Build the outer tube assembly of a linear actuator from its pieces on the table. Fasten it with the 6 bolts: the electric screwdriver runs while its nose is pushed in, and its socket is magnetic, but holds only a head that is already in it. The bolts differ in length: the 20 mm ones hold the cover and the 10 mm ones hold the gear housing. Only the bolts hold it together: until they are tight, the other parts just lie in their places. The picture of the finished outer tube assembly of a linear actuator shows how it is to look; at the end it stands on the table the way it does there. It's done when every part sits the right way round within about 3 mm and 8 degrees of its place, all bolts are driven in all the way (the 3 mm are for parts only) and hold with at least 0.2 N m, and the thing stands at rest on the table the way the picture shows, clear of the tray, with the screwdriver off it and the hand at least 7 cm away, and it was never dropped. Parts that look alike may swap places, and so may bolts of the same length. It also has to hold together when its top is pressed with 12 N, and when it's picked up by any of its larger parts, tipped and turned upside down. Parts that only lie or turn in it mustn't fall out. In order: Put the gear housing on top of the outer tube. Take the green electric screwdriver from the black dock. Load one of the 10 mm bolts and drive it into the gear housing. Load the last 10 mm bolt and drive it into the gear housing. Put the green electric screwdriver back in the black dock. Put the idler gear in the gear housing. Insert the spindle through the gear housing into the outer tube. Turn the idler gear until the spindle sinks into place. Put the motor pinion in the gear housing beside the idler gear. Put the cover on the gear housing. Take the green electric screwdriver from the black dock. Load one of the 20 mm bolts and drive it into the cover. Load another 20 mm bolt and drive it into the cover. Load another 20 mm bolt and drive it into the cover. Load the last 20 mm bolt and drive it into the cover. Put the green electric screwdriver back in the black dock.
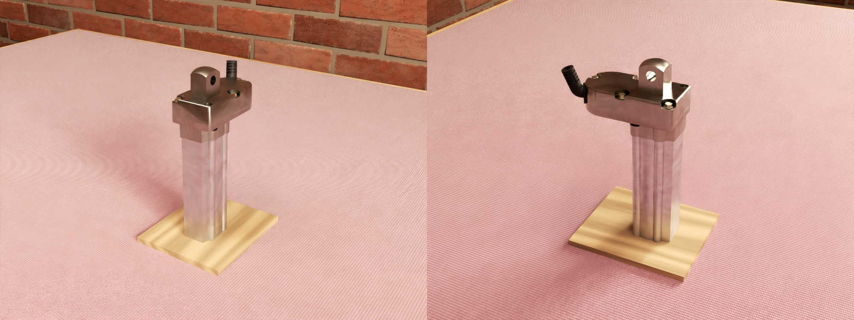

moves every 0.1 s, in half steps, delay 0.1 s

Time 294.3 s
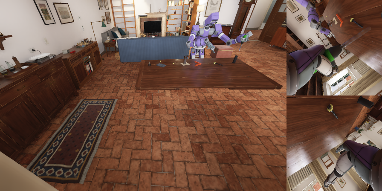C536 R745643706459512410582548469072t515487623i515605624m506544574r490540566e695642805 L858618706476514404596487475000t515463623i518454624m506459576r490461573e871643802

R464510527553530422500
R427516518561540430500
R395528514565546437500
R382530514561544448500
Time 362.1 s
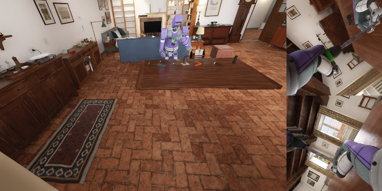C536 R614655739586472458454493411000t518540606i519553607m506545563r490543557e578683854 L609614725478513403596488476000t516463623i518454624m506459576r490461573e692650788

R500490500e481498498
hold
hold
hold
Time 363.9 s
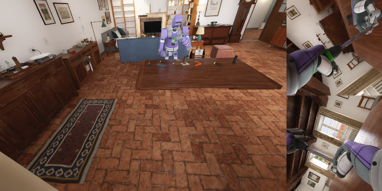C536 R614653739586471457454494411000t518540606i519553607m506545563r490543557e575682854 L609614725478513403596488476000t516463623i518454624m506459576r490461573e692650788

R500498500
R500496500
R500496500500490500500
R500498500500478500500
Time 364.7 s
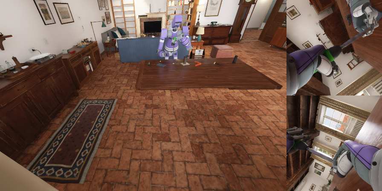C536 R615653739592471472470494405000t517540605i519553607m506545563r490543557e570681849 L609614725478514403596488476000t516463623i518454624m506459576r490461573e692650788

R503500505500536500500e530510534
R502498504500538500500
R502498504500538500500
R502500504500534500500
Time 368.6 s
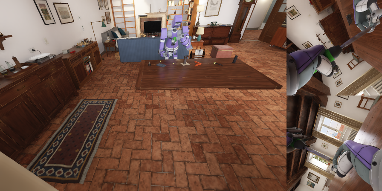C536 R615655739585471457453494412000t517542605i519552608m506545563r490543557e578683854 L609614725478513403596488476000t516463623i518455624m506459576r490461573e692650788

hold
hold
hold
hold
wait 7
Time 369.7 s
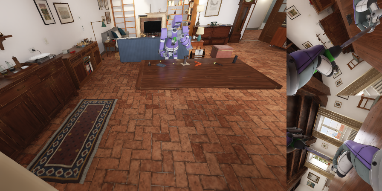C536 R615655739585471457453494412000t517542605i519552608m506545563r490543557e578683854 L609614725478513403596488476000t516463623i518455624m506459576r490461573e692650788

hold
hold
hold
hold
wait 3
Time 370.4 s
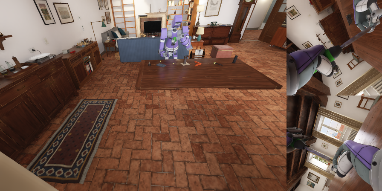C536 R615655739585471457453494412000t517542605i519552608m506545563r490543557e578683854 L609614725478513403596488476000t516463623i518455624m506459576r490461573e692650788

hold
hold
hold
hold
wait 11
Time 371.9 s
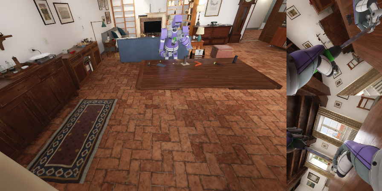C536 R615655739585471457453494412000t517542605i519552608m506545563r490543557e578683854 L609614725478513403596488476000t516463623i518455624m506459576r490461573e692650788

hold
hold
hold
hold
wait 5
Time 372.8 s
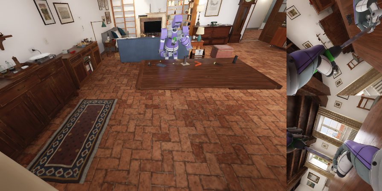C536 R615655739585471457453494412000t517542605i519552608m506545563r490543557e578683854 L609614725478513403596488476000t516463623i518455624m506459576r490461573e692650788

hold
hold
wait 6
Lt505475490
hold
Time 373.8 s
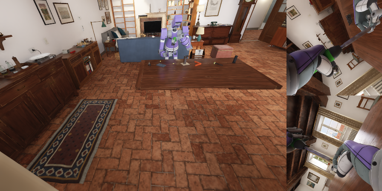C536 R615655739585471457453494412000t517542605i519552608m506545563r490543557e578683854 L609614725478513403596488476000t516463623i518455624m506459576r490461573e692650788

hold
hold
hold
hold
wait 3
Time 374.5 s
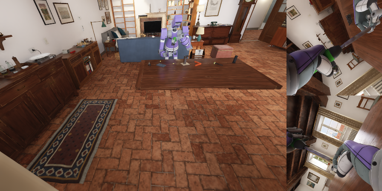C536 R615655739585471457453494412000t517542605i519552608m506545563r490543557e578683854 L609614725478513403596488476000t516464624i518455623m506459576r490461573e692650788

hold
hold
hold
hold
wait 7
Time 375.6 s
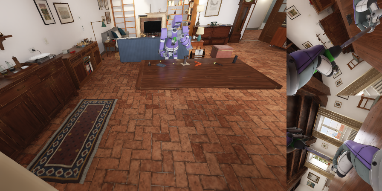C536 R615655739585471457453494412000t517542605i519552608m506545563r490543557e578683854 L609614725478513403596488476000t516464624i518455623m506459576r490461573e692650788

hold
hold
hold
hold
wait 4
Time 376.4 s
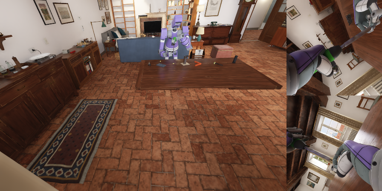C536 R615655739585471457453494412000t517542605i519552608m506545563r490543557e578683854 L609614725478513403596488476000t516464624i518455623m506459576r490461573e692650788

hold
hold
R498500501
R488506508 L506490499
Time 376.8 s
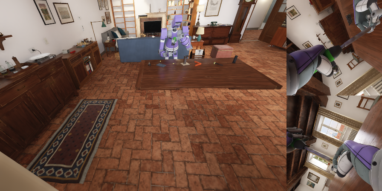C536 R615655739585471457453494412000t517542605i519552608m506545563r490543557e578683854 L609614725478513403596488476000t516464624i518455623m506459576r490461573e692650788

R478512513501498502500 L517482498t506475489
R493516508503488510500t500497501i499502499m500500502r500500502 L542488495
R514520497503480516500t499486503i498514501m500500506r500499505 L566502490t506474489
R533524486506474521500t498478502i497523500m500499505r500498508 L585514483
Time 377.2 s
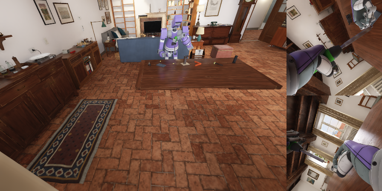C536 R613658741589476461458493409000t517541605i519553607m506545564r490542558e574682855 L615612725478513403596488476000t516463624i518455623m506459576r490461573e695649788

R544524481507472523500t498479501i497521500m500499508r500498507 L592516483
R547522481505472524500t499488499 L592518483
R547522481505472524500t499494499m500500505 L592518483e572504538
R547522481505472524500r500500501 L595520484
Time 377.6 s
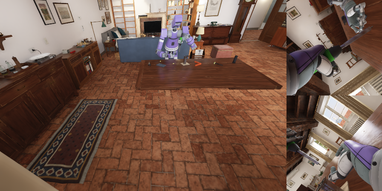C536 R622664738598492479479492403026t515519607i516576608m506543573r490540565e565678845 L634616721478513403596487476000t516463624i518455623m506459576r490461573e712650793

R547524481506472526500t501498500 L592520483503500501500
R548524481508472525500 L588522483
R548522481508472525500 L580524485
R547522481505474524500 L551530490
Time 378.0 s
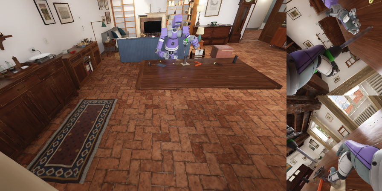C536 R632669735600508498498494400028t516517607i516577608m506544574r490540566e561673831 L652620719478514403596488476000t516463624i518455623m506459576r490461573e726649802

R543520483504476522500 L524532495
R535516485504480518500 L506522499
R526510489504486513500 L500508500
R513504496502492508500
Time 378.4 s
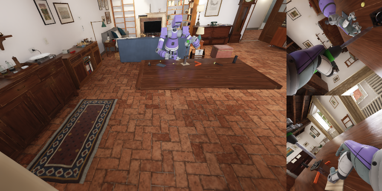C536 R641674732596524517518499402028t516517607i516577608m506544574r490540566e564667818 L659626717478514403596488476000t516463624i518455623m506459576r490461573e731650808

hold
R500502500
R500500500
hold
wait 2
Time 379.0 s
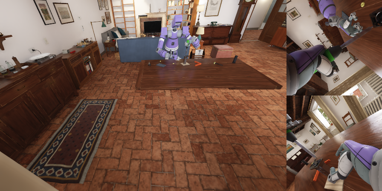C536 R642674732595526519520500402028t516517607i516577608m506544574r490540566e565665816 L659626717478514403596488476000t516463624i518455623m506459576r490461573e731650808

hold
hold
Rt501498504i500504506m500500505r500500501
Rt501490513i501513515m499504522r500498515
Rt500481516i502523516m498526543r499511540
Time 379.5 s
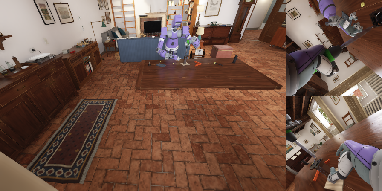C536 R642674732595526519520500402029t517516608i516578609m506543576r490540566e565666816 L659626717478514403596488476000t516463624i518455623m506459576r490461573e731650808

Rt498475511i504520510m498549543r497549553
Rt501481504i505511503m499558527r498566539
R500500500t500491500i503505500m500534508r499554514
Rt499497499i502503499m500519500r500522499
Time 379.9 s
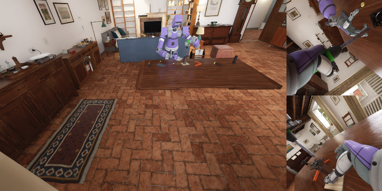C536 R642675732595526519520500402081t516494624i519602625m504577623r488566618e565666816 L659626717478514403596488476000t516463624i518455623m506459576r490461573e731650808

Rr500508498
Li505523487
Ri500503499
hold
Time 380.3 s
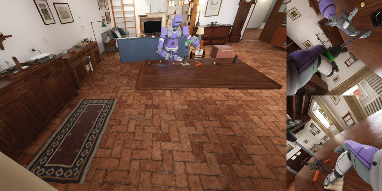C536 R642675732595526519520500402096t516488623i521602625m504606625r488606622e565666816 L659626717478514403596488476000t516463624i518455624m506459576r490461573e731650808

Lt505475490i505524486
hold
hold
hold
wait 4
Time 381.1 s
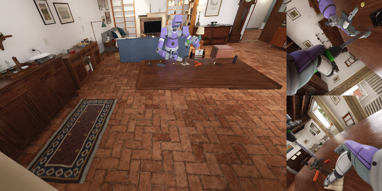C536 R642675732595526519520500402096t515488623i521605625m504606625r488606622e565666816 L659626717478514403596488476000t516464624i518455624m506459576r490461573e731650808

hold
hold
hold
hold
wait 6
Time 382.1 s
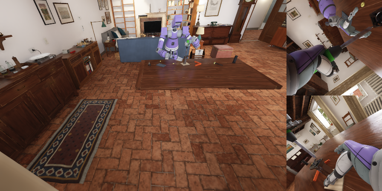C536 R642675732595526519520500402096t515488623i521605625m504607625r488606622e565666816 L659626717478514403596488476000t516464624i518455624m506459576r490461573e731650808

hold
hold
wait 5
Li505523487
hold
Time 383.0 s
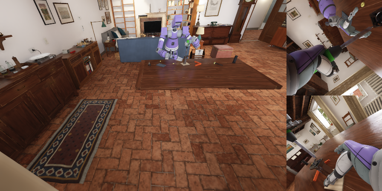C536 R642675732595526519520500402096t515488623i521605625m504607625r488606622e565666816 L659626717478514403596488476000t516464624i518455624m506459576r490461573e731650808

hold
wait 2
R503500501t500509502i500497501m500497500r500497500e495498498
R517504503t500514502i500491501m500491500r500492500
R535508507t500517501i500488500m500488500r500488500
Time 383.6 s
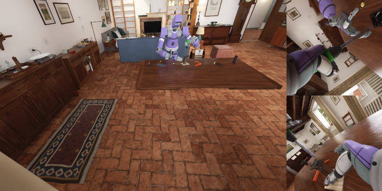C536 R643675732595526519520500402096t515492624i521603625m504605625r488605622e564665816 L659626717478514403596488476000t516463624i518454624m506459576r490461573e731650808

R557514512499498498500t500512500i500489500m500488500r500488500
R569518513t500503499i500490499m500488500r500488500
R566518512t500503500i500495500m500495500r500495500
R555514511i500496500m500495500r500495500
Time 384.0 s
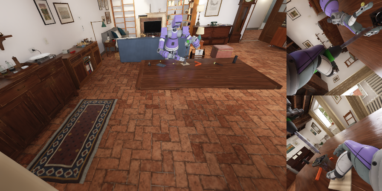C536 R655678734595525520521499402068t515506624i521588625m504589625r488589622e570667815 L659626717478514403596488476000t516463624i518454624m506459576r490461573e731650808

R538510508t500506500i500499500m500501500
R525506505t500509500i500497500m500499500
R515504504t500514499i500494500m500498500
Rt500497500i500499500m500497500
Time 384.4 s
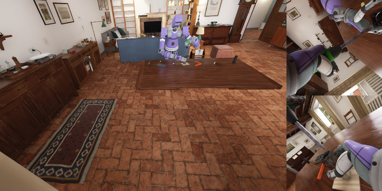C536 R663680736595525520521499402058t515513624i521585625m504588625r488586622e575668815 L659626717478514403596488476000t516463624i518454624m506459576r490461573e731650808

hold
Rt500499500i500497500m500498500r500497500
Rt500504500i500495500m500495500r500495500
Rt500505500i500495500r500495500
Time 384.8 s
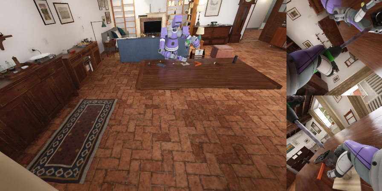C536 R663680736595526520521499402056t515513624i521582625m504585625r488585622e576669815 L659626717478514403596488476000t516463624i518454624m506459576r490461573e731650808

Rt500503500i500496500m500495500r500495500
Rm500495500r500495500
Rt500503500i500498500m500499500r500497500
Rt500510499i500495500m500498500
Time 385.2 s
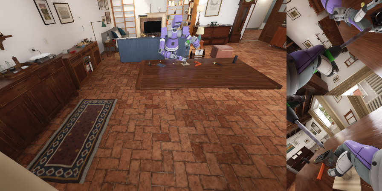C536 R663680736595526520521499402046t515517624i521577625m504578625r488578622e576669815 L659626717478514403596488476000t516463624i518454624m506459576r490461573e731650808

Rt501516498i500491499m500496499
Rt499500500i500498500m500497500r500497500
Rt499496501i500499500m500493500r500492500
Ri500501500m500489501r500488500
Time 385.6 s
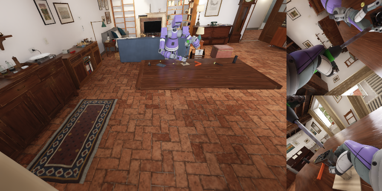C536 R663680736595526520521499402035t515524624i521573625m504575625r488576622e576669815 L659626717478514403596488476000t516463624i518454624m506459576r490461573e731650808

Rm500488500r500488500
R500502500t500502500i500499500m500501500r500499500
Rt501510498i500495499m500503499r500500499
R501504502t501518496i500491498m500502498r500502500
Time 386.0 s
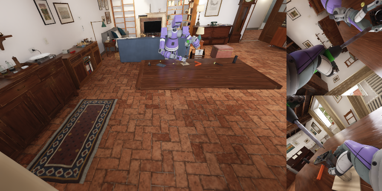C536 R663680736595526520521499402035t515520625i521573625m504569626r488568622e576669815 L659626717478514403596488476000t516463624i518454624m506459576r490461573e731650808

R500504500t501518496i500492499m500498499r500497499
R500506500t501516496i500492499m500496499r500497499
Rr500496499
hold
